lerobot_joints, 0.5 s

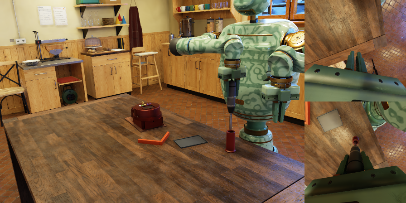R joints 98 -3 -88 106 128 -112 75, 309 84 277, 0 0 -100, -94 34 0, 36. L joints 51 71 -39 123 129 -129 145, 380 353 252, 0 -1 -100, -81 59 0, 8. Torso joints 348. Base. Camera 1243 872 615, -52 -80 -29, -83 56 -6
{"right_j1.pos": 97.7, "right_j2.pos": -2.6, "right_j3.pos": -87.9, "right_j4.pos": 105.7, "right_j5.pos": 128.1, "right_j6.pos": -112.0, "right_j7.pos": 74.9, "right_grip.pos": 32, "left_j1.pos": 50.9, "left_j2.pos": 71.0, "left_j3.pos": -39.1, "left_j4.pos": 122.9, "left_j5.pos": 128.8, "left_j6.pos": -129.2, "left_j7.pos": 145.4, "left_grip.pos": 7, "t1.pos": 348.4, "forward.pos": 0.0, "left.pos": 0.0, "turn_left.pos": 0.0}

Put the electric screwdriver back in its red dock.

{"right_j1.pos": 93.2, "right_j2.pos": -3.1, "right_j3.pos": -90.9, "right_j4.pos": 105.2, "right_j5.pos": 122.0, "right_j6.pos": -109.8, "right_j7.pos": 74.2, "right_grip.pos": 23, "left_j1.pos": 51.0, "left_j2.pos": 71.0, "left_j3.pos": -39.1, "left_j4.pos": 122.9, "left_j5.pos": 128.8, "left_j6.pos": -129.2, "left_j7.pos": 145.4, "left_grip.pos": 8, "t1.pos": 348.5, "forward.pos": 0.0, "left.pos": 0.1, "turn_left.pos": 0.0}
